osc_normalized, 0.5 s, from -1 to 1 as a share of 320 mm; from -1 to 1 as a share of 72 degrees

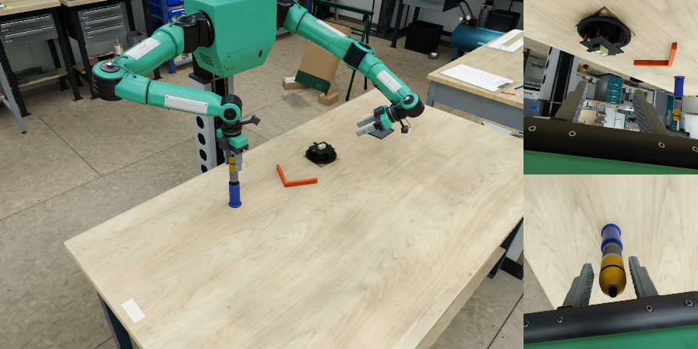R 486 -369 174, 1 -1 -100, 100 0 1, 46. L 631 155 173, -68 -46 -58, 56 -83 0, 60. Base. Camera 1391 -1075 960, -59 55 -59, 68 74 0

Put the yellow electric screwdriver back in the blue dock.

[0.003, 0.000, 0.203, 0.000, 0.000, 0.000, 0.16, 0.000, 0.000, 0.000, 0.000, 0.000, 0.000, -0.09, 0.000, 0.000, 0.000]
